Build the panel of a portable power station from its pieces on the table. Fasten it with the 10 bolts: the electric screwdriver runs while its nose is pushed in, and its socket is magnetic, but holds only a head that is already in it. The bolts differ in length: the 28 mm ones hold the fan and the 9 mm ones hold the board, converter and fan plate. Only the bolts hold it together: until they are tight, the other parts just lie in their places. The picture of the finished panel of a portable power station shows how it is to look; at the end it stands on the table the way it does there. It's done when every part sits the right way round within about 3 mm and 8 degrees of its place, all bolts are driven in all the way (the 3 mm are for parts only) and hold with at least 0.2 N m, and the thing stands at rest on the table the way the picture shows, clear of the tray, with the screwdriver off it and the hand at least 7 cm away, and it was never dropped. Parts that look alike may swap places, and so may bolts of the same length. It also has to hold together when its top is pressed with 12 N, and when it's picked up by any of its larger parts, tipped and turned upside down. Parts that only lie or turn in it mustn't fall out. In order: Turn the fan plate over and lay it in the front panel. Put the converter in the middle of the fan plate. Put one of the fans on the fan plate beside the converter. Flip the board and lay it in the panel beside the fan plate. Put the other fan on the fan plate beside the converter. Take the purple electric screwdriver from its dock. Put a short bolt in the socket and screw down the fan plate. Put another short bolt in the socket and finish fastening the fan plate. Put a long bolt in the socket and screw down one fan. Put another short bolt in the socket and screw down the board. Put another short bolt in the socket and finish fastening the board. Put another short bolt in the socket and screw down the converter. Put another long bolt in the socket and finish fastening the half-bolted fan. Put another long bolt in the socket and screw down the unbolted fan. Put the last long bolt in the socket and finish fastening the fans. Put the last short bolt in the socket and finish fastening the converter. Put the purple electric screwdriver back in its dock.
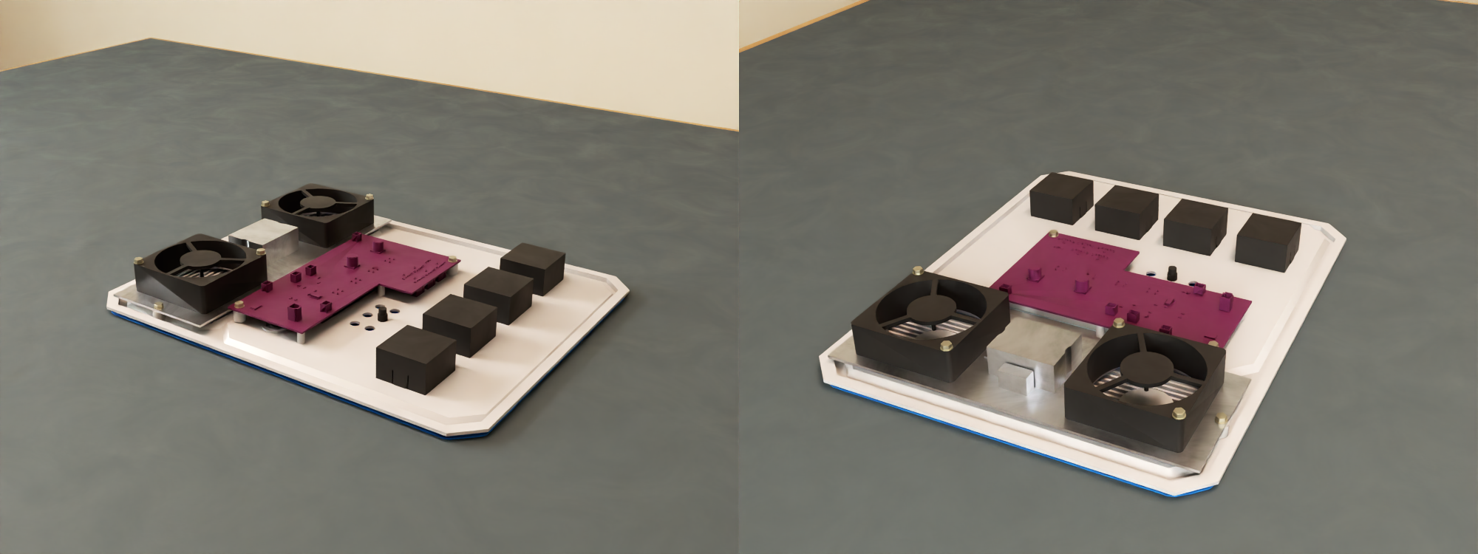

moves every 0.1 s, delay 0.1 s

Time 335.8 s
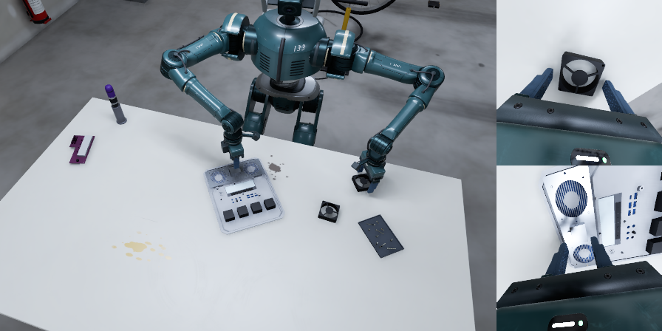C551 R486765466501600500531499405042e433685513 L615781453501600501482500598092e662695505

hold
hold
L500500500500500500463
hold
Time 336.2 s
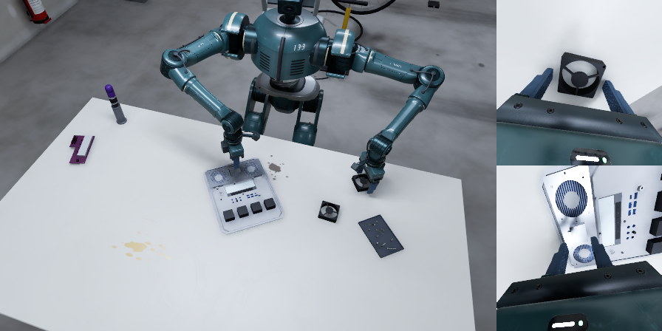C551 R486765466501600500531499405042e433684513 L615782453501600500481500598092e661695504

hold
hold
hold
hold
